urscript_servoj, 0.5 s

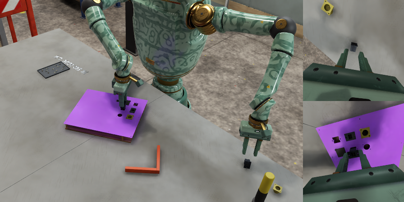R joints 104 -13 -123 79 -96 68 -53, 418 95 75, 0 0 -100, 86 51 0, 32. L joints 53 109 -92 99 101 -35 35, 247 655 65, 20 14 -97, 56 -83 0, 33. Torso joints 301. Base. Camera 1137 946 972, -57 -53 -63, -71 71 4
servoj([1.8095, -0.2189, -2.1442, 1.3800, -1.6736, 1.1908, -0.9237]) # right
rq_move(180) # right
servoj([0.9203, 1.9100, -1.6081, 1.7279, 1.7551, -0.6062, 0.6122]) # left
rq_move(180) # left
set_torso([0.301])
set_base([0.000, 0.000, 0.0000])

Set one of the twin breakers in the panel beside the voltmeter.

servoj([1.8030, -0.2219, -2.1474, 1.3723, -1.6745, 1.1889, -0.9256]) # right
rq_move(255) # right
servoj([0.9163, 1.9034, -1.6139, 1.7256, 1.7421, -0.5954, 0.6186]) # left
